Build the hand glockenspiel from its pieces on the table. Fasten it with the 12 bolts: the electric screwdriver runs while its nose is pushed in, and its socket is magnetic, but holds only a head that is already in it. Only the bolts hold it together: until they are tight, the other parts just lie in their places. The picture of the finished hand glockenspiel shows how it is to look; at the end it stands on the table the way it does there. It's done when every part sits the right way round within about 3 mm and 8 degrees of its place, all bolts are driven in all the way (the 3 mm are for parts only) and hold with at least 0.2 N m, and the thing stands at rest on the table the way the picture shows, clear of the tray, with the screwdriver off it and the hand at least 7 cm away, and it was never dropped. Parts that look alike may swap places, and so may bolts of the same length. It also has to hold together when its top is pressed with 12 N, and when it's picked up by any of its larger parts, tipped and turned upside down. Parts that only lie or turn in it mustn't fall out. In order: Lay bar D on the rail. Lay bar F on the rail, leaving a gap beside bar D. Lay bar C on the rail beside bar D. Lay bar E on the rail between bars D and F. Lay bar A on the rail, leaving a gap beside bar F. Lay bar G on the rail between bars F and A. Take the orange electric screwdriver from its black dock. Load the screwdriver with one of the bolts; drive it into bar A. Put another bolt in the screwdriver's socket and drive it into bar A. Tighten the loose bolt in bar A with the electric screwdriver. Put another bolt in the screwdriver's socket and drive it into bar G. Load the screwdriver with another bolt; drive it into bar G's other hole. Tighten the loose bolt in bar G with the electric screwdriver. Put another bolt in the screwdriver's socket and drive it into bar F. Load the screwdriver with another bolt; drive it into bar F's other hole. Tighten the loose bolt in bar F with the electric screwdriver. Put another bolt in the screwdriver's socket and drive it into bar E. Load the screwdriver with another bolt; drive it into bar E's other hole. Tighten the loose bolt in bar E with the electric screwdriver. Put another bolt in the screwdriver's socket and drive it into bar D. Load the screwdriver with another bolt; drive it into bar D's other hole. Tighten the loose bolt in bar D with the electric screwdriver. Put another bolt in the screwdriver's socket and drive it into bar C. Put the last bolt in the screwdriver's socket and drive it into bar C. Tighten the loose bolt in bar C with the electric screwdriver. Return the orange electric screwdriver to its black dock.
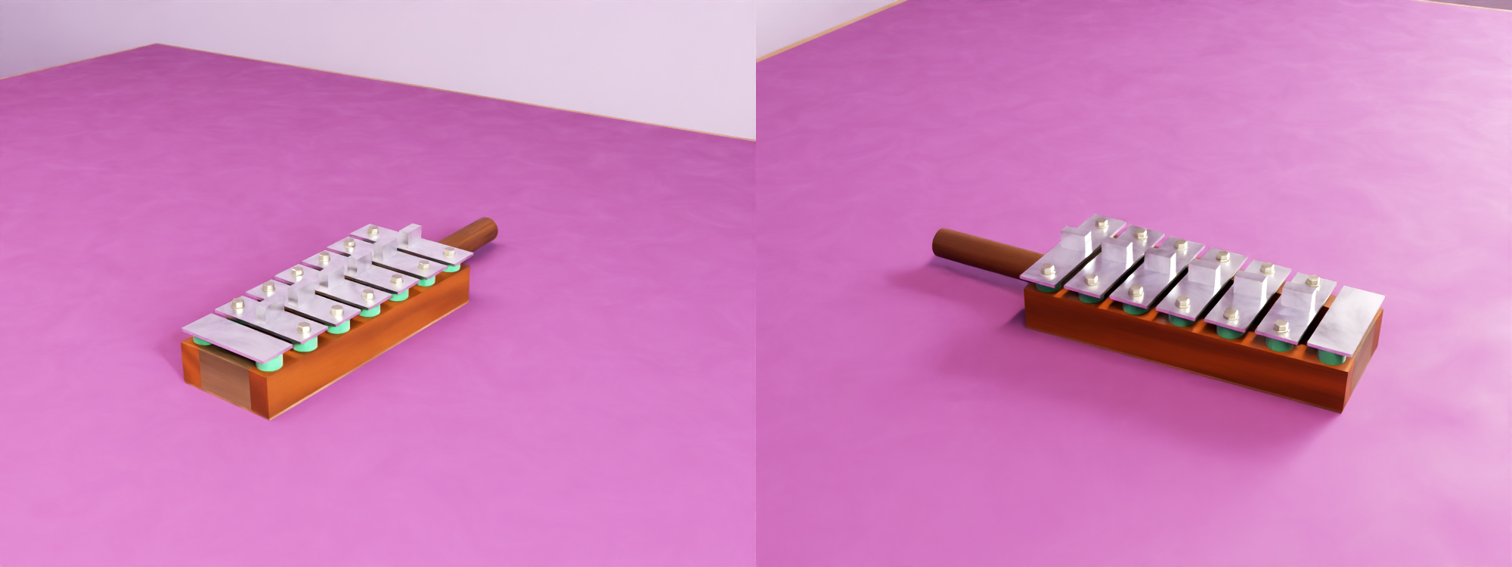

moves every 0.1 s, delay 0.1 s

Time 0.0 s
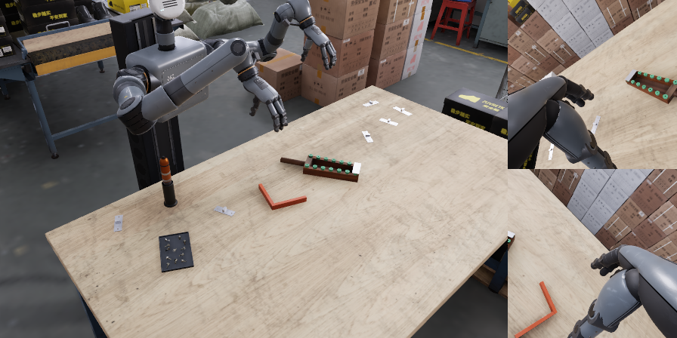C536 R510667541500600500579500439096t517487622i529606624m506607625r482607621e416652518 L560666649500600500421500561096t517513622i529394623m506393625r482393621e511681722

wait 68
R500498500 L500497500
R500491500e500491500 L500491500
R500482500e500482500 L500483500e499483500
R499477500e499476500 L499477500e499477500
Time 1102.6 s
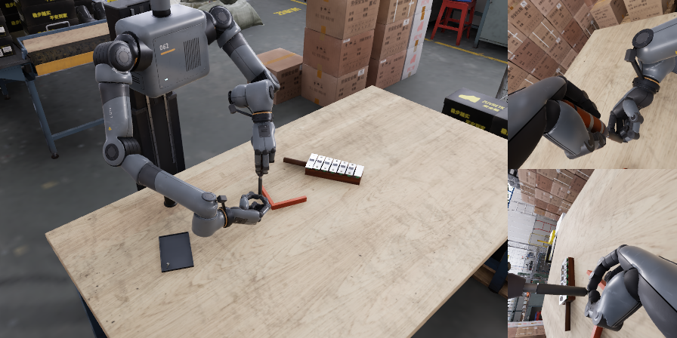C536 R504727517538492592583547470000t517540607i524553609m506544566r487542559e395690528 L504695516499600503486497599021t517474623i525437625m506436625r486457556e509678622

L498500501
L498499499
L499499499500503500500
L500500499500510500500t504465486
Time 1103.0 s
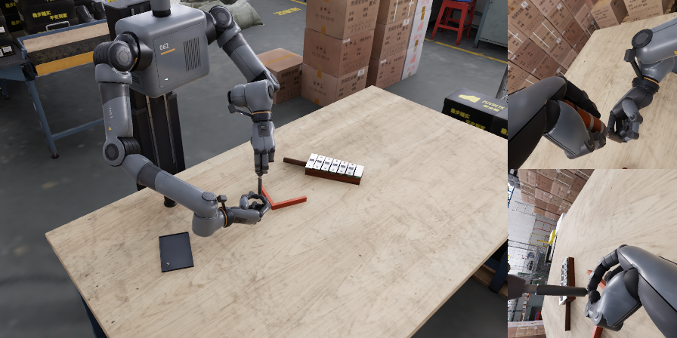C536 R504727517538492592583547470000t517540607i524553609m506544566r487542559e395690528 L503695516500600503486497599021t517474623i525437625m506436625r486457556e509678623

L501499500500518500500
L501499501500526500500
L500500501500530500500
L500500501500532500500
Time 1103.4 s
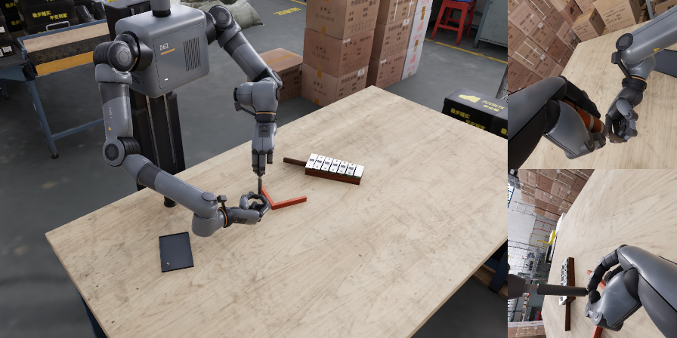C536 R504727517538492592583547470000t517540607i524553609m506544566r487542559e395690528 L504696516501600503517497598021t517474623i525437625m506436625r486457556e514674622

L500499501500531500500
L500498500500529500500
L500498500500520501500
L500498500500498501500
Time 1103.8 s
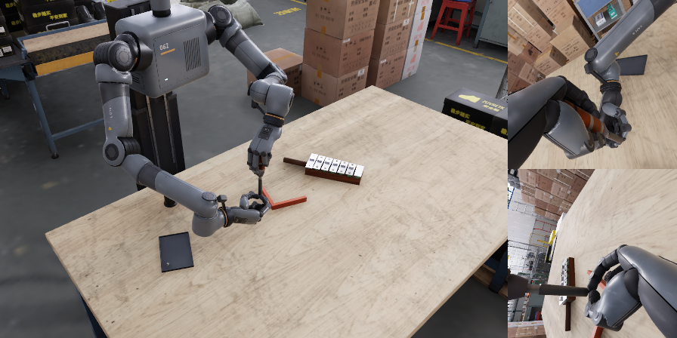C536 R504727517538492592583547470000t517540607i524553609m506544566r487542559e395690528 L504696516502600502558497582021t517474623i525437625m506436625r486457556e517668619

L500499500500478500500
L500500500500468499500
L500500500500465499500
L499500500499464500500
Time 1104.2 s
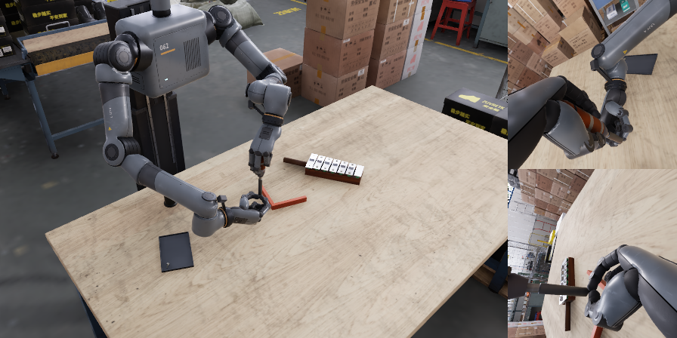C536 R504727517538492592583547470000t517540607i524553609m506544566r487542559e395690528 L504696516501600503528497596021t516474623i525437625m506436625r486457556e514673622

L500500500499464500500
L500500500500466499500t505465486
L500500500500470499500
L499500500500478499500
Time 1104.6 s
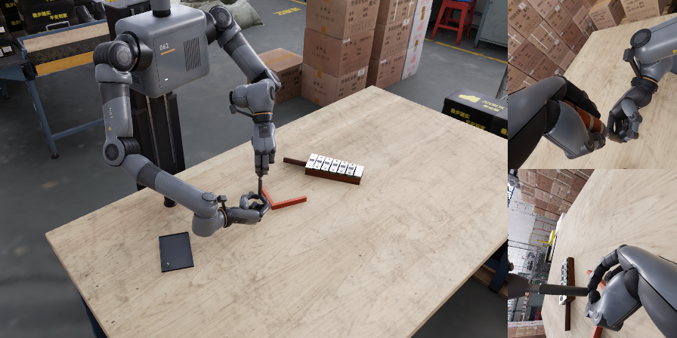C536 R504727517538492592583547470000t517540607i524553609m506544566r487542559e395690528 L504696516499600502476497597021t516474623i525437625m506436625r486457556e509679622

L500500500500489499500
L500500500500502500500
L500501500500512500500
L501500501500515499500
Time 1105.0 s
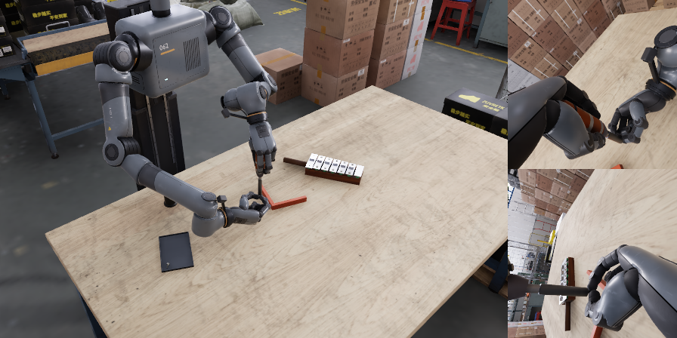C536 R504727517538492592583547470000t517540607i524553609m506544566r487542559e395690528 L504696515499600502467498594021t516474623i525437625m506436625r486457556e508679622

L501499502500513500500
L499499502500510500500
L498499501500507500500t505465486
L498500499
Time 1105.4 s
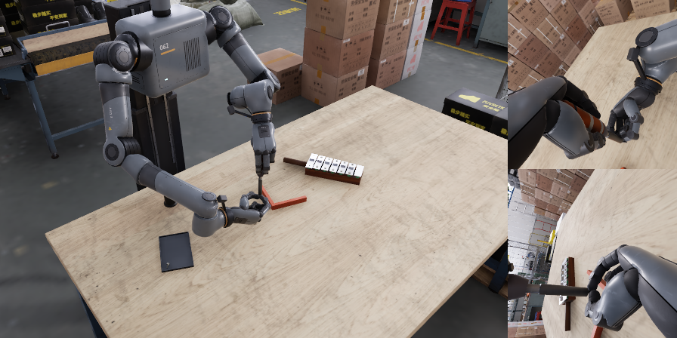C536 R504727517538491592583547470000t517540607i524553609m506544566r487542559e395690528 L504696516500600502484498599021t517474623i525437625m506436625r486457556e510678623

hold
L500499499
L501499500
hold
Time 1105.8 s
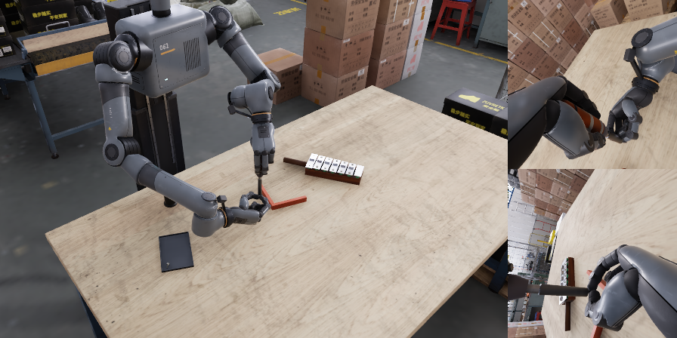C536 R504727517538491592583547470000t517540607i524553609m506544566r487542559e395690528 L504696515499600503485497599021t517474623i525437625m506436625r486457556e510677623

hold
hold
hold
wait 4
Le479515496
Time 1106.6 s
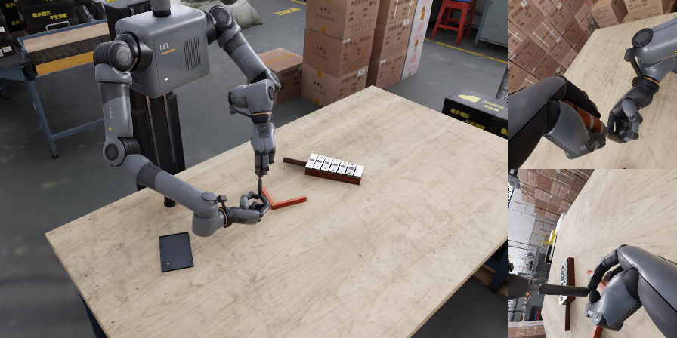C536 R504727517538492592583547470000t517540607i524553609m506544566r487542559e395690528 L504696515499600503485497599021t517474623i525437625m506436625r486457556e510677623

hold
hold
hold
hold
